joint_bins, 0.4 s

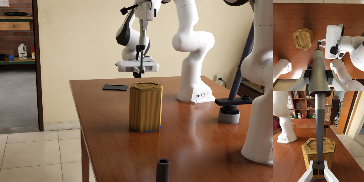R joints -79 29 88 153 83 54 26, 424 -115 234, 0 99 -12, 100 0 1, 3. L joints -17 15 77 96 -15 80 62, 424 -104 444, 1 -1 -100, 0 -100 1, 31. Camera 860 1435 626, -25 -92 -29, -97 25 3

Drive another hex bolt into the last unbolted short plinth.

132 130 122 128 128 129 126 14 128 128 128 128 128 128 128 69
